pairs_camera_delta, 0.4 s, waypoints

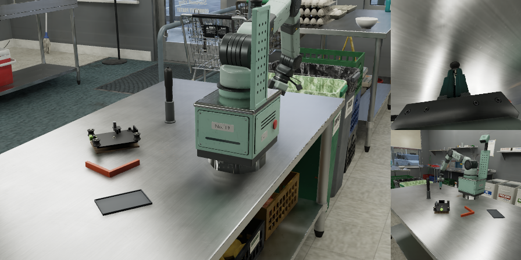R 314 -100 2174, -41 89 20, 21 30 -93, 8. Camera 713, -2 -94 -35

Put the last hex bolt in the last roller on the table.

position x=+0 y=+1 z=+1 grip=-3
